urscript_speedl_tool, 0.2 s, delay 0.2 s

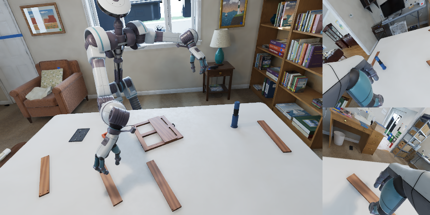R -305 658 622, 0 100 -1, -68 -1 -73, 46, tips 21 25 153, 30 91 155, 6 92 154. L 231 425 1267, 0 100 0, -68 0 74, 45, tips 21 -25 153, 30 -91 155, 6 -91 154. Base. Camera 760, -4 49 87, 100 9 0

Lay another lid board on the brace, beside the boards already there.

speedl(in_tool([-0.031, 0.048, 0.100, 0.04, 0.01, 0.42]), a=5) # right
rq_move(155) # right
set_thumb([0.000, 0.000, 0.000]) # right
set_index([0.000, 0.000, 0.000]) # right
set_middle([0.000, 0.000, 0.000]) # right
speedl(in_tool([0.000, 0.000, 0.000, 0.00, 0.00, 0.00]), a=5) # left
rq_move(157) # left
set_thumb([0.000, 0.000, 0.000]) # left
set_index([0.000, 0.000, 0.000]) # left
set_middle([0.000, 0.000, 0.000]) # left
set_base([0.000, 0.000, 0.00])
